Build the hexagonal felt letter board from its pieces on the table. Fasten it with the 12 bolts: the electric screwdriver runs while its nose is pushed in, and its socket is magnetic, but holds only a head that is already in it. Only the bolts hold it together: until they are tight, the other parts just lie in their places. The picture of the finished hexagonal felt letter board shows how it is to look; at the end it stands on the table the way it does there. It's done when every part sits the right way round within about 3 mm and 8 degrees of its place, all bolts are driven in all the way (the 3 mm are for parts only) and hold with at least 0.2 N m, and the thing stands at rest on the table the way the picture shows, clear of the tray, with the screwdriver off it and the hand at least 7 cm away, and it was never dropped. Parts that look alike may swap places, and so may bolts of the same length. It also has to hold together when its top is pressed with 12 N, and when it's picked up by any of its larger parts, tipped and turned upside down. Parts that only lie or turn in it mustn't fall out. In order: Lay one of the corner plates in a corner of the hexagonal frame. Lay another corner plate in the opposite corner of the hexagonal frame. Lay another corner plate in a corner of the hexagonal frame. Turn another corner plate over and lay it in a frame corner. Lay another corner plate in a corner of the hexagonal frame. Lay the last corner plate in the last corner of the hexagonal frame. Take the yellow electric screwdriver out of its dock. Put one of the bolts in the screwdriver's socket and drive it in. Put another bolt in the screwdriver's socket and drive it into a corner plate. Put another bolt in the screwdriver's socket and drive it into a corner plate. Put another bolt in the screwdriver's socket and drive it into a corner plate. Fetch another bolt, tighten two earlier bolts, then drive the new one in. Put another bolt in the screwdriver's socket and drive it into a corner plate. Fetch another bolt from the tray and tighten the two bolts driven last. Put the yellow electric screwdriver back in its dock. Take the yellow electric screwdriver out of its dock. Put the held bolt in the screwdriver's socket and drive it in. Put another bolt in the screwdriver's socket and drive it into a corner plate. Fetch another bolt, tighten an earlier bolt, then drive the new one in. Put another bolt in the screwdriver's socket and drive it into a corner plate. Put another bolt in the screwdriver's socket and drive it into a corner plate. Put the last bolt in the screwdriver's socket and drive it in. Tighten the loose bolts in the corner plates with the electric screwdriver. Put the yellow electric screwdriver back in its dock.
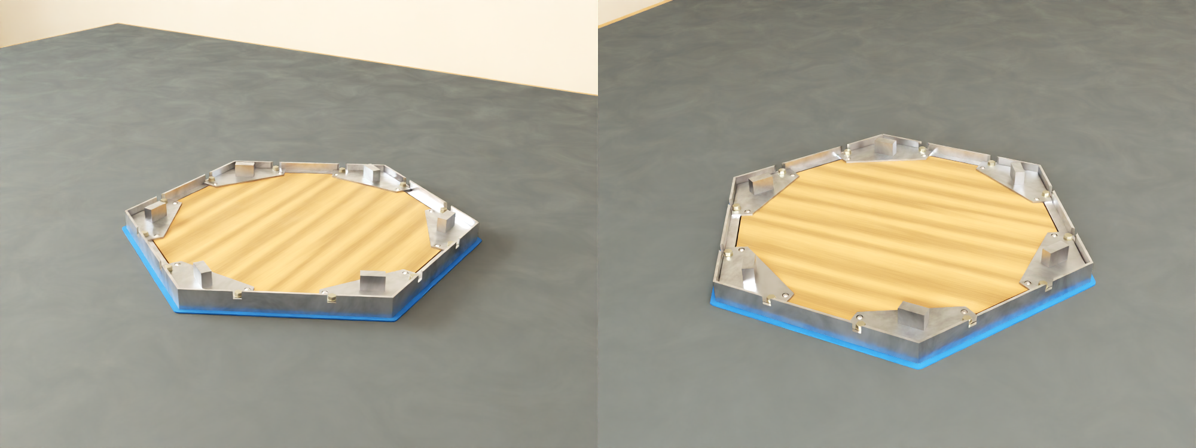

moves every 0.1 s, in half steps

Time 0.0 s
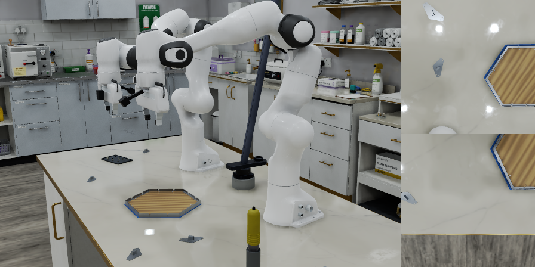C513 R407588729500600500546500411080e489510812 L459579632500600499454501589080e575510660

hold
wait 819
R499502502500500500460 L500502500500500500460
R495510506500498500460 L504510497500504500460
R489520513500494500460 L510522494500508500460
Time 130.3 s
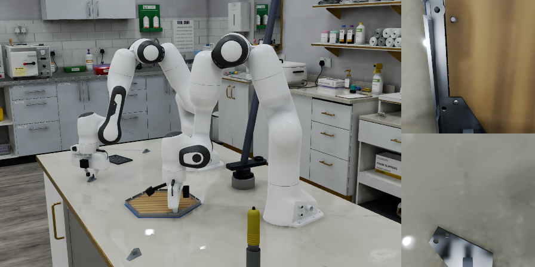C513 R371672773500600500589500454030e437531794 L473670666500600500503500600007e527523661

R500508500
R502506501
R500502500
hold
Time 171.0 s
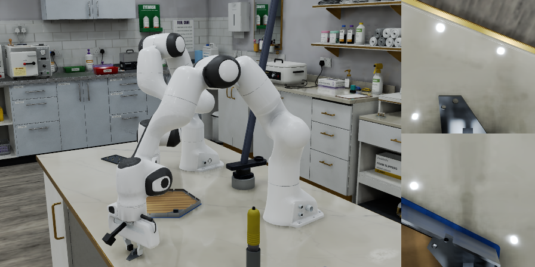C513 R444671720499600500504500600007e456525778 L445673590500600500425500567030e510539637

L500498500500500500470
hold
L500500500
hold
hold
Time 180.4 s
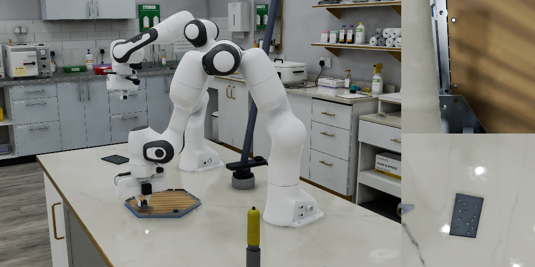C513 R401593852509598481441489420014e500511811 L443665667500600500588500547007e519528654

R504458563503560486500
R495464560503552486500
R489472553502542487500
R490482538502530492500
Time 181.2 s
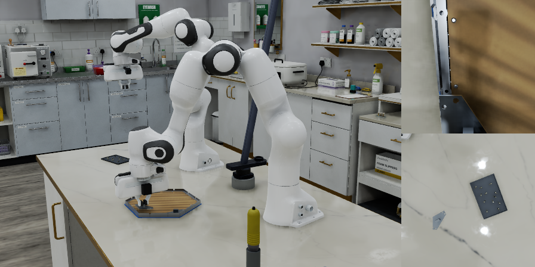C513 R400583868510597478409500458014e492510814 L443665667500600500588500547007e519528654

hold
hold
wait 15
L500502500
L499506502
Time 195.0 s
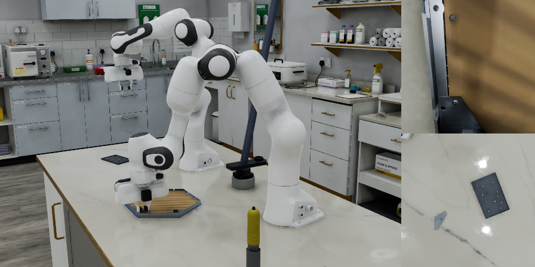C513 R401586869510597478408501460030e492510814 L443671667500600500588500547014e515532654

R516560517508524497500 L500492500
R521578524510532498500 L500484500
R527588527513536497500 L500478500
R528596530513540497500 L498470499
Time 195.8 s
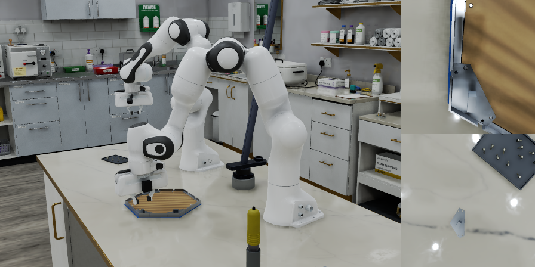C513 R411623880505599489401507512030e485510819 L444660663501600499582500557047e522526653

R528598530513540502500 L523488420499452497500
R528598530511540501500 L525494405498444495500e517490488
R526598529511540501500 L527496402498442495500
R523594525510536503500 L524496403497442496500
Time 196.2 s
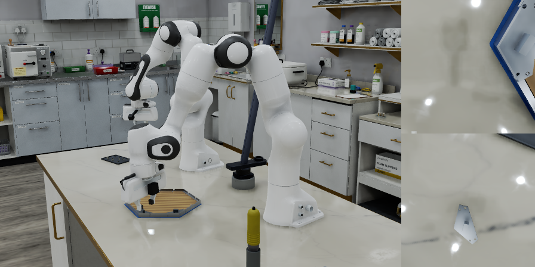C513 R416644886502600495409504542030e474512828 L449658643504600499553499585048e526523650

R521590522510532503500 L526500399496442496500
R516576517508524502500 L525500401496444496500
R510562512504514502500 L526498399496444496500
R504540506504506502500e475520532 L526498399496444496500
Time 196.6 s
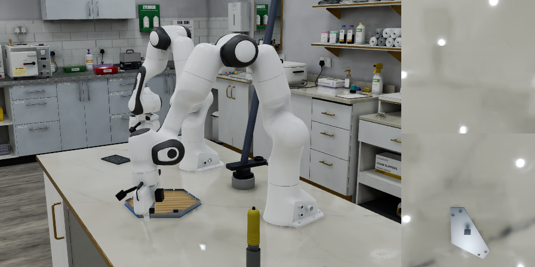C513 R420660890500600499419500558030e462518839 L455658621507600499512500599048e527523645

R502524501502502501500 L527500397496444496500
R502510501 L529500398496442496500
L526498399493442496500
R500500500 L526498399493444496500
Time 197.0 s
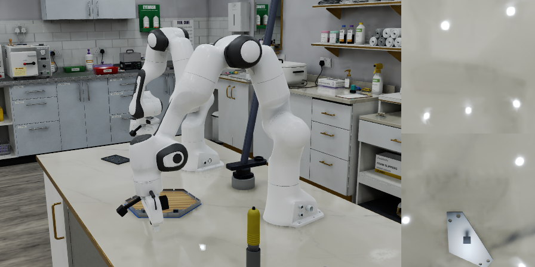C513 R420663890500600500419500559030e460519842 L461658599511599499468504595048e527524640

L524498398493444496500
L527500397491444496500
L528500400491444496500
L527500402491444496500
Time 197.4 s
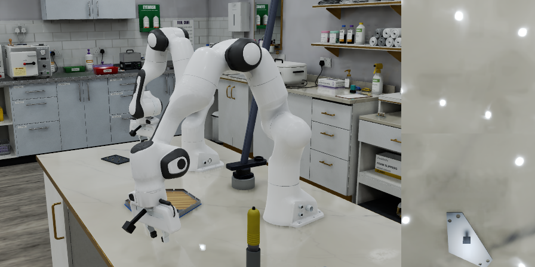C513 R420663890500600500419500559030e460519842 L467657577514599499431511572048e524527635

L526498399490444497500
L527498402490444497500
L527498402491444496500
L523504409491450496500e471534477
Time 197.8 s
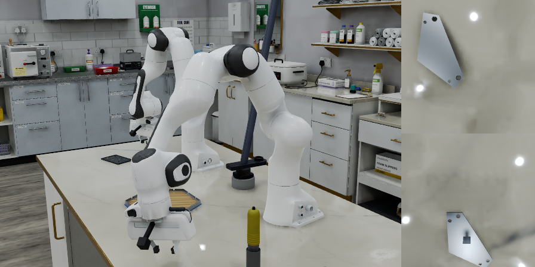C513 R420663890500600500419500559030e460519842 L472657558517599499410516540048e520533629

L522512417490456497500
L517520439492468498500
L513524462494478499500
L504522484
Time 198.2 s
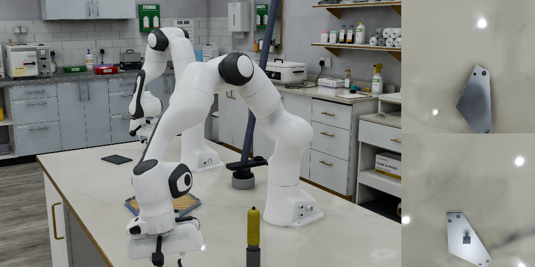C513 R420663890500600500419500559030e460519842 L476661541519598499402519508048e515540624

L501518494498498499500
hold
L500504500
L500500500
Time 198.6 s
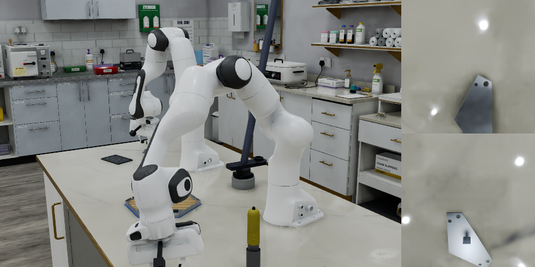C513 R420663890500600500419500559030e460519842 L476663540520598498402520507048e514542623

hold
hold
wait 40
L500502500
L499506502
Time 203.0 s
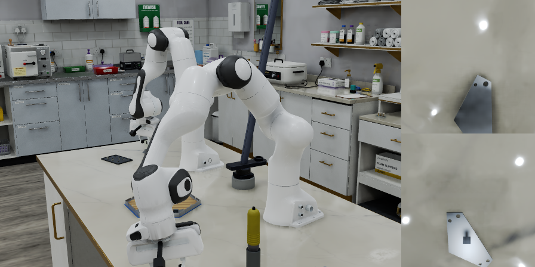C513 R420663890500600500419500559030e460519842 L476663540520598498402520507048e514542623

L501512503
L501518503
L503524504
L502528505
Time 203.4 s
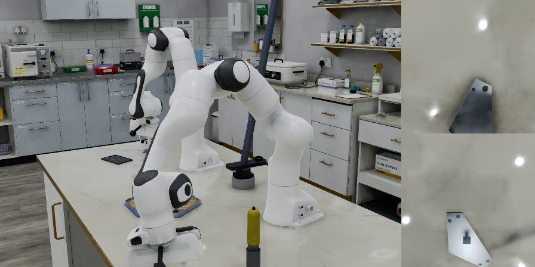C513 R420663890500600500419500559030e460519842 L477667541520598498402520507048e513544623

L503526504
L501520503501500503500
L500514500
L500510500500500500500
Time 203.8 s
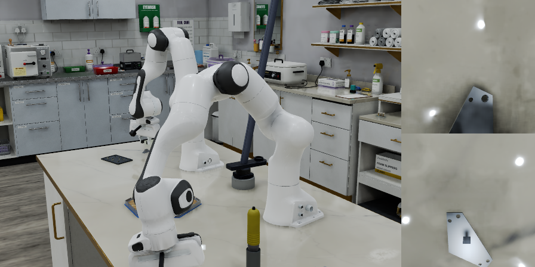C513 R420663890500600500419500559030e460519842 L477672542519598499402519507048e512546621

L502506501
hold
L501502498
L499502497500500500487
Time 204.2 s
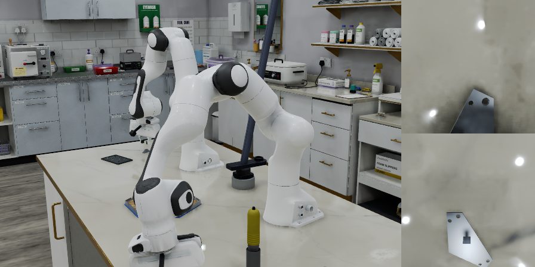C513 R420663890500600500419500559030e460519842 L477673542519598499402519507048e511547621

L500500500
hold
hold
hold
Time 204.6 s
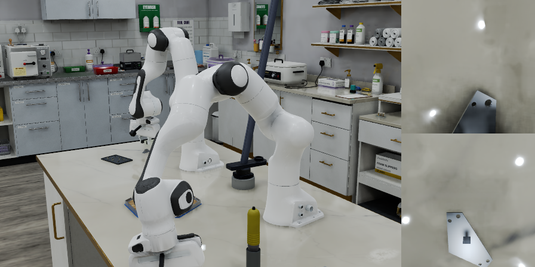C513 R420663890500600500419500559030e460519842 L477672542519598499402519507036e511547621

hold
hold
hold
hold
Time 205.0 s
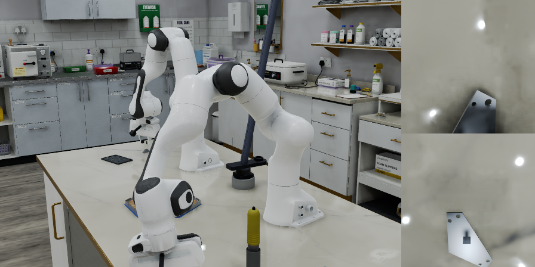C513 R420663890500600500419500559030e460519842 L477672542519598499402519507036e511547621

hold
hold
hold
hold
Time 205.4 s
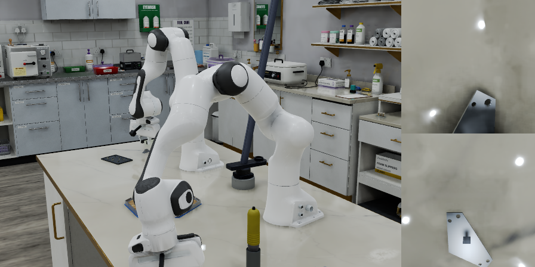C513 R420663890500600500419500559030e460519842 L477672542519598499402519507036e511547621

hold
hold
hold
hold
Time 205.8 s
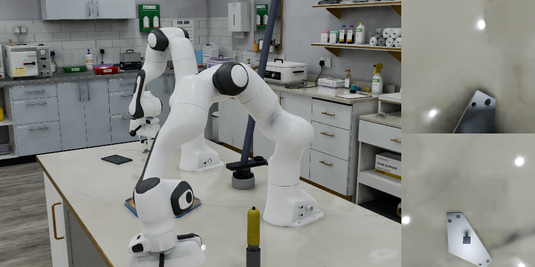C513 R420663890500600500419500559030e460519842 L477672542519598499402519507036e511547621

hold
hold
hold
hold
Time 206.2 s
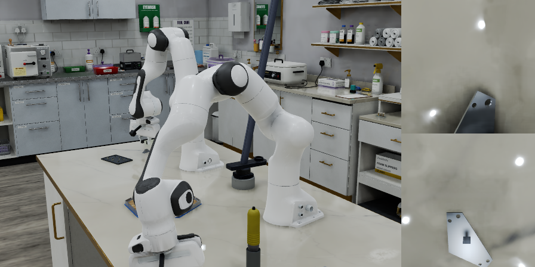C513 R420663890500600500419500559030e460519842 L477672542519598499402519507035e511547621

hold
hold
hold
hold
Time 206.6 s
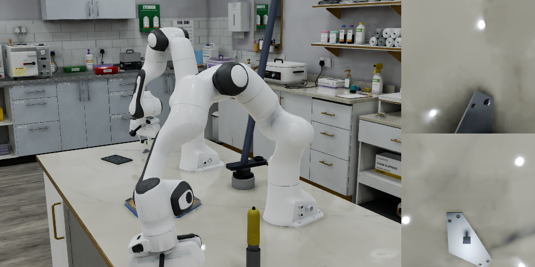C513 R420663890500600500419500559030e460519842 L477673542519598499402519507035e511547621

hold
hold
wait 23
R500498500
R500488500 L500496500
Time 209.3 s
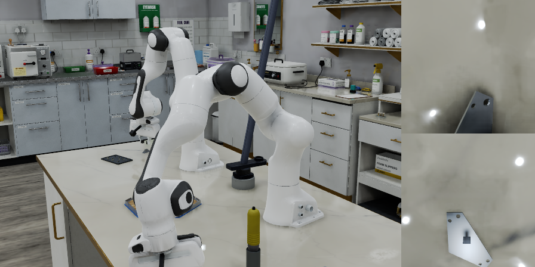C513 R420663890500600500419500559030e460519842 L477672542519598499402519507035e511547621

R500500500 L500500500
hold
hold
hold
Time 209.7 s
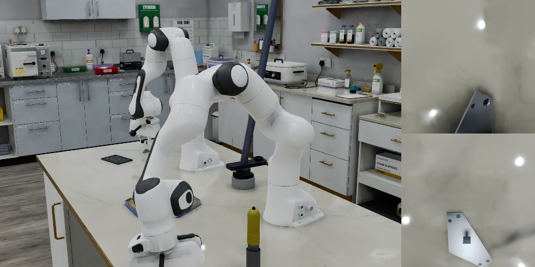C513 R420663890500600500419500559030e460519842 L477673542519598499402519507035e511547621

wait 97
L500500500500500500512
hold
hold
hold
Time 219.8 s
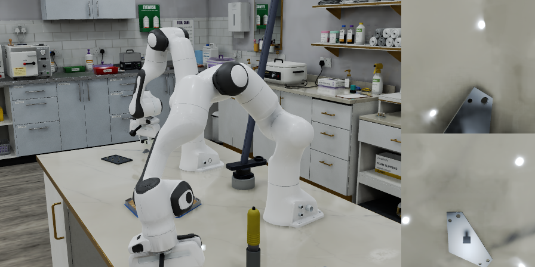C513 R420663890500600500419500559030e460519842 L477672542519598499402519507047e511547621

hold
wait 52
L500500500500500500497
L500500500500502500500
L502500501499504497500
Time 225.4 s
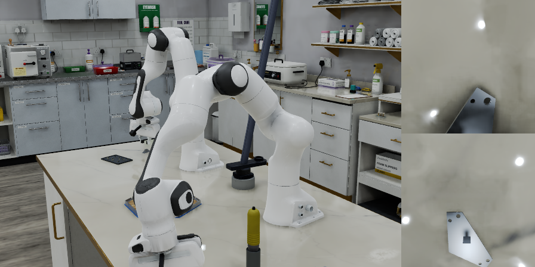C513 R420663890500600500419500559030e460519842 L477673542519598498402519508044e511547621

L503500499500506496500
L503500499500510496500
L505498498498510495500
L504498500498510495500
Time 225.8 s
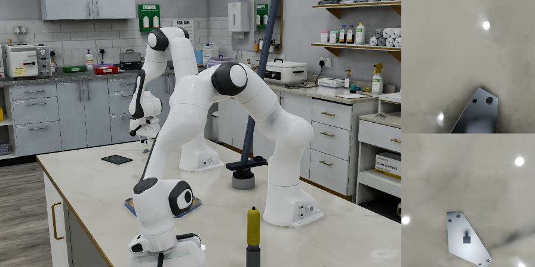C513 R420663890500600500419500559030e460519842 L478672541523597496404523514044e511547622

L502500501500508496500
hold
L500500500500502500500
hold
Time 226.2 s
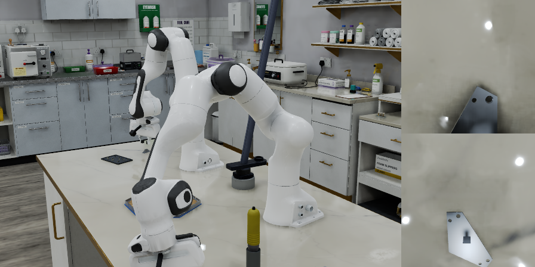C513 R420663890500600500419500559030e460519842 L478672541524597496405525518044e510547622

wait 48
L500500500500500500491
hold
hold
hold
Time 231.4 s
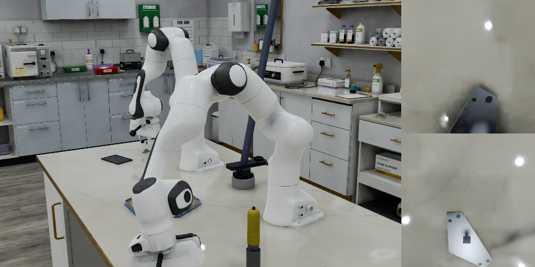C513 R420663890500600500419500559030e460519842 L478672541524597496405524517037e511547622

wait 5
L500498500
L500494500
L500490500
L500488500
L500490500
